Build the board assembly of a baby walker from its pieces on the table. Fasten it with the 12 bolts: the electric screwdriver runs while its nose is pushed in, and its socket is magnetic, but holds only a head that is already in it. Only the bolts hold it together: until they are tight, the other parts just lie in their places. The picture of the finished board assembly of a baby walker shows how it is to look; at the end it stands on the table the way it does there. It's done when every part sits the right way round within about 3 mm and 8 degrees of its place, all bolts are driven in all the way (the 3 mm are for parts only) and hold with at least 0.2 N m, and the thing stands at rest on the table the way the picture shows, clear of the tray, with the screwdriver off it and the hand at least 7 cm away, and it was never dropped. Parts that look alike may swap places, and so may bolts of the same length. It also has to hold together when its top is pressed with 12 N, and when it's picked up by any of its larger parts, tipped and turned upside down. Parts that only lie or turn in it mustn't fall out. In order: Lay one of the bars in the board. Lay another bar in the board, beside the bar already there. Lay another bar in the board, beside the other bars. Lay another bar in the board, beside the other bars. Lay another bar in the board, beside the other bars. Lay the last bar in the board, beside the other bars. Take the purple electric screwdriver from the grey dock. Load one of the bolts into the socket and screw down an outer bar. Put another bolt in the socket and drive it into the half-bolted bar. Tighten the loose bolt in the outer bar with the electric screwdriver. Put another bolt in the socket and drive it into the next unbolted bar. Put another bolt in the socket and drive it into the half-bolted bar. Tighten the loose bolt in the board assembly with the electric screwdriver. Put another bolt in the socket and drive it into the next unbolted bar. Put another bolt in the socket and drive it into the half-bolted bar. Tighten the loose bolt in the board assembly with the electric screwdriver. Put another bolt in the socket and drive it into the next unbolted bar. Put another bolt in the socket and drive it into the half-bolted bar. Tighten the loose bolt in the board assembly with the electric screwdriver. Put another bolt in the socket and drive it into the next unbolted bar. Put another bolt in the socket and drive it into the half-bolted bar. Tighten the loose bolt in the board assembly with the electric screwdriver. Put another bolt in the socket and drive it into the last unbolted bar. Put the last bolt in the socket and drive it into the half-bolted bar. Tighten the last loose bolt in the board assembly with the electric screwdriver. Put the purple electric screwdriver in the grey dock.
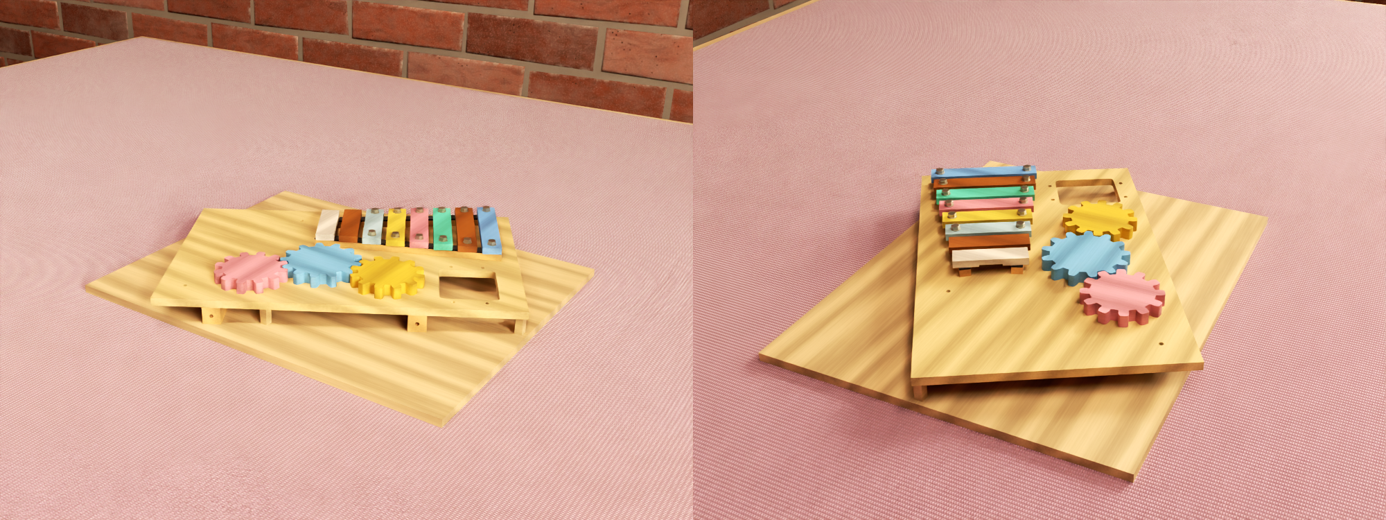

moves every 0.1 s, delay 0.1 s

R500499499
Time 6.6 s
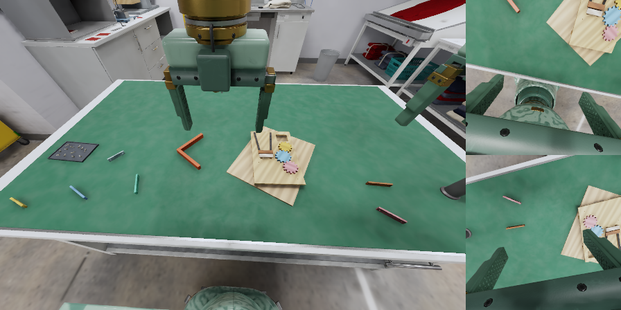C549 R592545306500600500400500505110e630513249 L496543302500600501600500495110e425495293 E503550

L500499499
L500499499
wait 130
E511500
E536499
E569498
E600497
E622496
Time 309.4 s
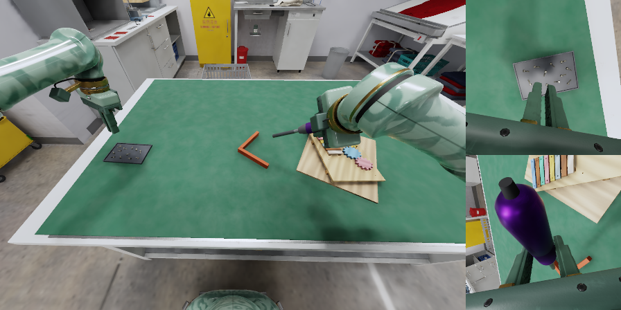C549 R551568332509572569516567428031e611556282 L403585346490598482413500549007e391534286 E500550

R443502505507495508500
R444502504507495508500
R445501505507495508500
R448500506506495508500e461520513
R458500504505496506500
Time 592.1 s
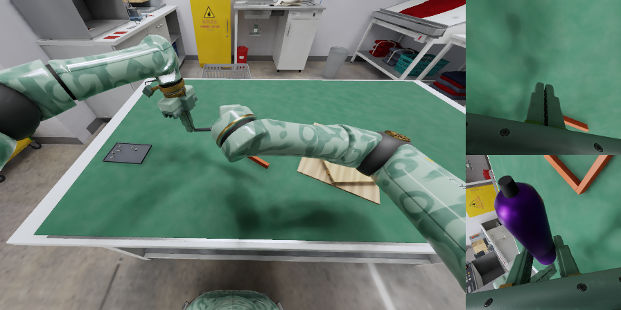C549 R496576340488559580509581441031e574559299 L465588352515599494541499591002e412532298 E500550

R499496500
hold
R499498499
hold
hold
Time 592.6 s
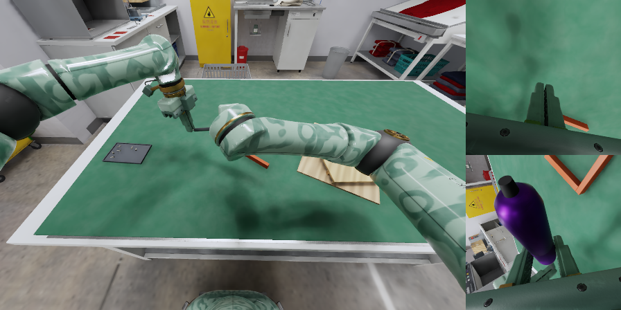C549 R496575340488560579509580441031e573558300 L465588352514599494541499591002e412532298 E500550

R500499499
hold
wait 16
R498499500
R496500501
R495501502
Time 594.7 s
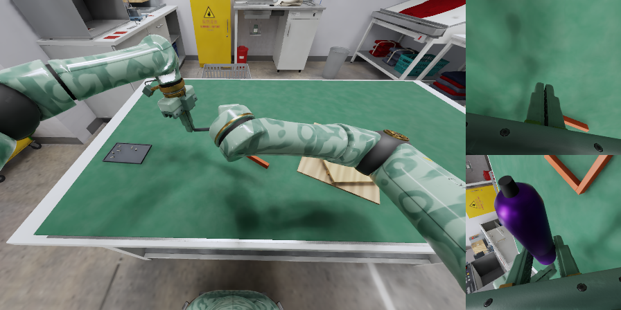C549 R496576340488560579509580441031e572558300 L464588352514599494541499591002e412532298 E500550

R495500503 L502499499
hold
hold
R499499500 L503499498
R500499499 L503498498
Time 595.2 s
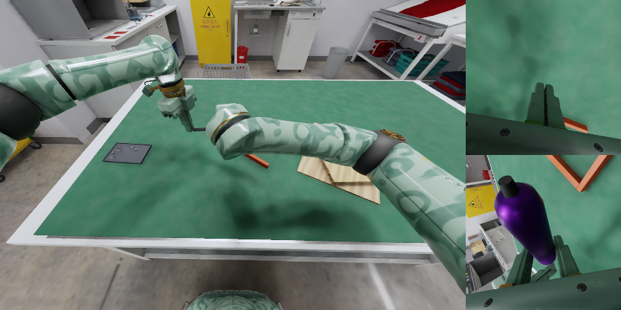C549 R495576341488560579510580441031e572558300 L464588352514599494541499591001e412532298 E500550

R501499499
R501499498
hold
hold
hold
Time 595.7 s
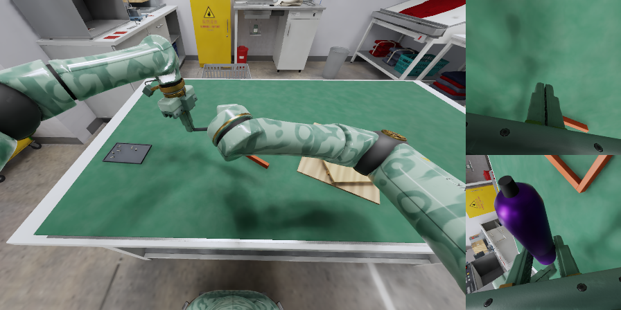C549 R495576341488559580509580441031e572558300 L464588352514599494541499591001e412532298 E500550

hold
hold
hold
hold
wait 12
R501499499
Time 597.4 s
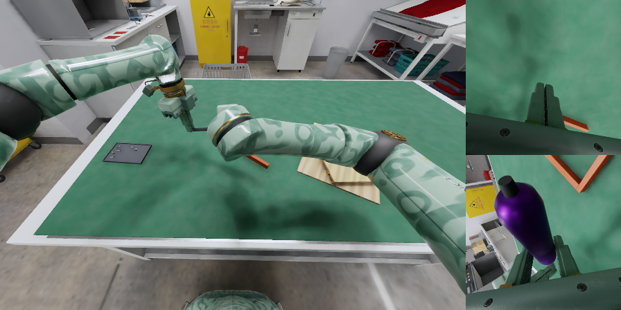C549 R495576341488560579509580441031e572558300 L465588352514599494541499591001e412532298 E500550

R502498498
R503497498
hold
hold
hold
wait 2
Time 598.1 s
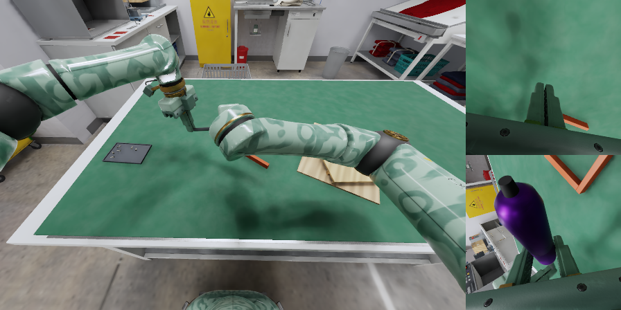C549 R496576340488560579509580441031e573558300 L465588352515599494541499591002e412532298 E500550

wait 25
R500499499
R498499499 L498500500500500501514
R498500499 L499501499500500500506
R499499499 L500500499500500500500
hold
L500499499500500500504
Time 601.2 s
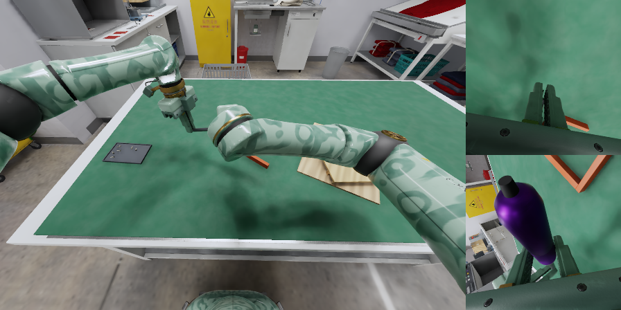C549 R495576341488560579509580441031e572558300 L465588352515599494541500591005e412532298 E500550

R506495496 L493500501500501500500
R516490491 L482500505500502500500
R528487493499498497500 L469500506501509501500
R538488501496494492500 L459502505502519503500
R546489508493492488500 L452507503503526504500
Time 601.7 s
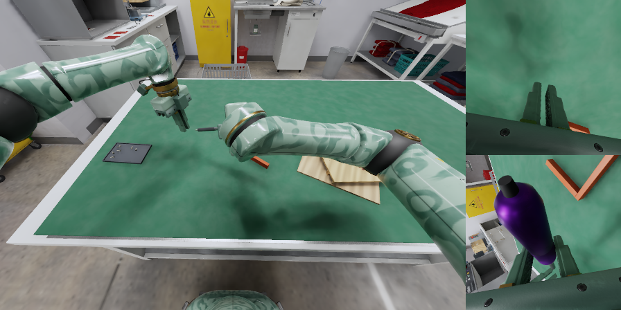C549 R504572339488561578514579440031e583555298 L455589354513599493551499586008e408534296 E500550

R551489513492490485500 L448511500503529504500
R552488515493489484500 L446512498504530504500
R553488517494490483500 L447512499504530503500
R553488516495490483500 L451514501504529503500
R554490515496489483500 L453518504505529503500
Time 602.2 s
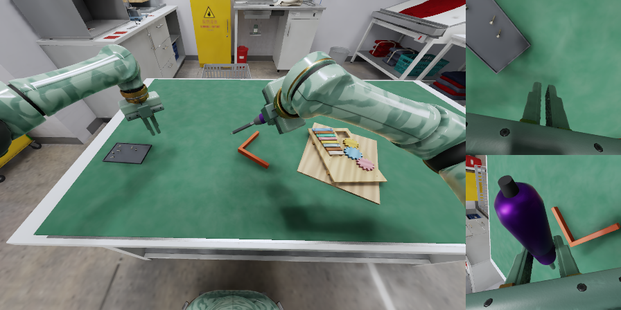C549 R529567346492573567544563436031e600548292 L429594355504600495586499551008e398539291 E500550

R554491514497489482500 L456520505505528502500
R554491513498489482500 L457520504504526501500
R553491514500489482500 L463517503504522501500
R553492515501489481500 L472514503504518501500
R553492516502489482500 L483508502502511500500
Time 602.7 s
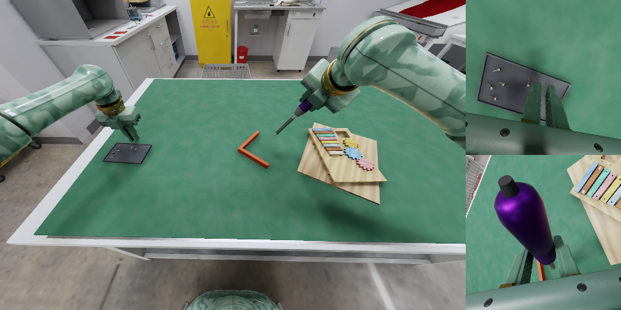C549 R559563354504578563574540446031e614544282 L405605357500600502600500504008e391547285 E500550

R554491516504489482500 L493503501501504500500
R553491516505489482500
R551492516506489482500
R546495515506489484500
R542499513506490486500
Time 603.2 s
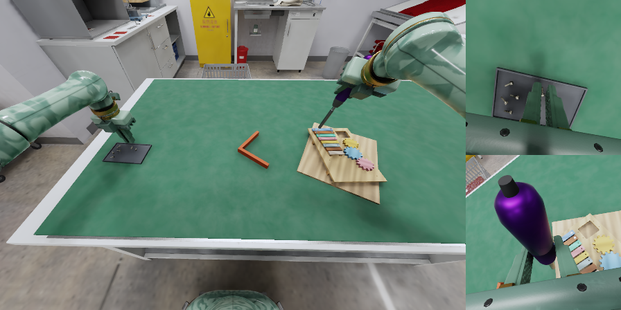C549 R588559364516570569593513466031e623545273 L400607358500600504600500494008e390549284 E500550

R529506509505494490500
R513517503503497495500
R502517500
R499508499
hold
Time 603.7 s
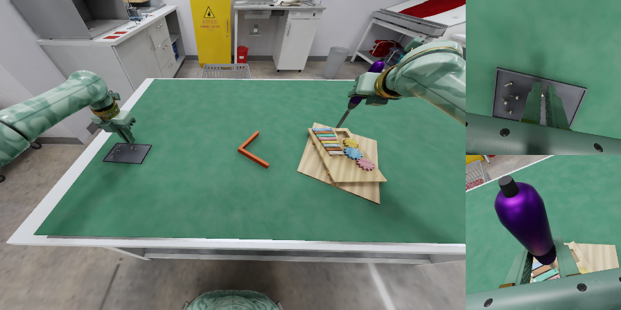C549 R601565368518563575597500476031e627549266 L400607358500600504600500494008e390549284 E500550

hold
hold
hold
hold
hold
L500499499
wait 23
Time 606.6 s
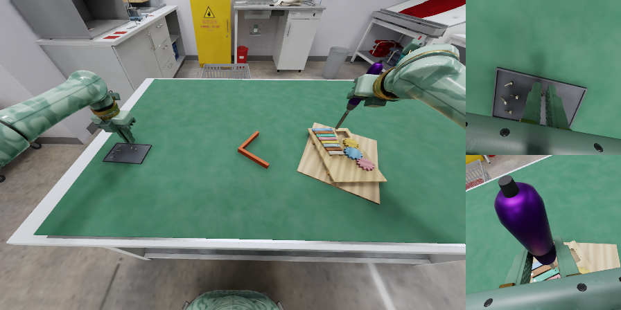C549 R601566368518563575597500476031e627549266 L400607358500600504600500494008e390549284 E500550

hold
hold
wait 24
R500501497 L500504498
R501505495 L500511495500498500500e497501497
R501507495 L500513495
